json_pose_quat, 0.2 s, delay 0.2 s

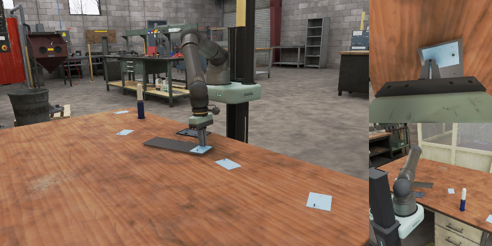R 526 423 784, -1 8 -100, 98 22 1, 5. Base. Camera 1326 1376 1209, -58 -78 -26, -80 60 -3
{"arm": {"position": [0.526, 0.423, 0.784], "rotation": [0.029, -0.625, -0.780, -0.030], "gripper": 0.005}, "base": [0.000, 0.000, 0.000]}

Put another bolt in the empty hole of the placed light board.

{"arm": {"position": [0.522, 0.424, 0.782], "rotation": [0.024, -0.792, -0.609, -0.036]}}
